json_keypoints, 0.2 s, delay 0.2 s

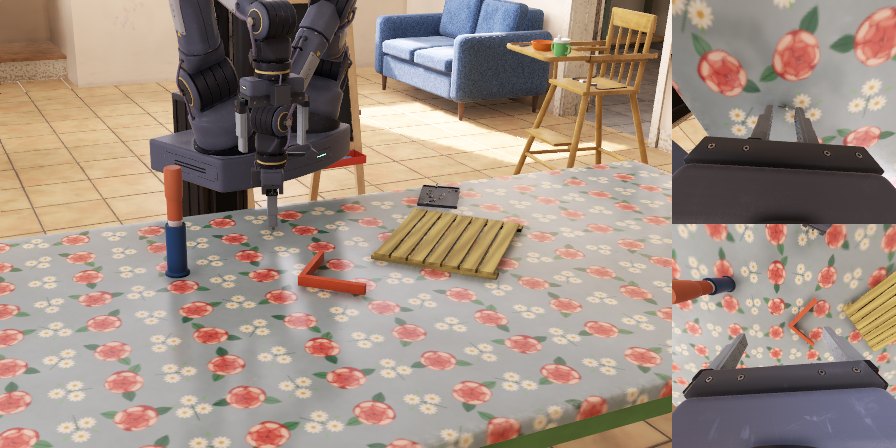R 433 -372 1022, 0 0 -100, 34 94 0, 110. L 277 -216 787, 0 0 -100, 72 -70 0, 31. Base. Camera 1514 -1470 1446, -60 72 -36, 76 65 2
{"right": {"points": [432.7, -372.1, 1142.3, 411.0, -433.0, 1022.2, 455.1, -310.9, 1022.5]}, "left": {"points": [276.0, -216.1, 906.9, 294.7, -233.3, 787.0, 258.4, -198.0, 786.9]}, "base": [0.0, 0.0, 0.000]}

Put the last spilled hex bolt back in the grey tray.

{"right": {"points": [432.6, -372.4, 1142.2, 410.9, -433.3, 1022.1, 455.1, -311.0, 1022.4]}, "left": {"points": [276.4, -216.0, 903.0, 292.0, -230.0, 783.1, 261.9, -201.3, 783.0]}, "base": [0.1, 0.0, 0.000]}
